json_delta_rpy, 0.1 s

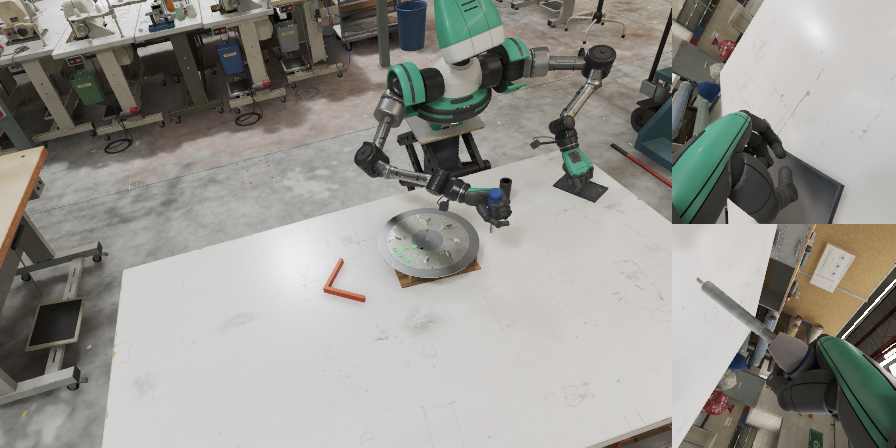R 755 -184 184, 95 7 -30, -6 100 5, 0, tips 35 64 103, 20 37 69, 5 36 69, -9 32 64, -21 30 62. L 521 230 14, 8 18 -98, -99 15 -6, 3, tips 17 -34 106, 18 -60 108, 6 -43 74, -10 -40 66, -21 -39 60. Base. Camera 1561 -770 1064, -75 12 -66, 26 96 -13

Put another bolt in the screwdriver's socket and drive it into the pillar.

{"right": {"position": {"x": 0.0, "y": -17.9, "z": 5.3}, "rotation": {"roll": -1.8, "pitch": -2.2, "yaw": -1.7}}, "left": {"position": {"x": -3.1, "y": 10.2, "z": 0.6}, "rotation": {"roll": -1.3, "pitch": 0.0, "yaw": 7.9}}}
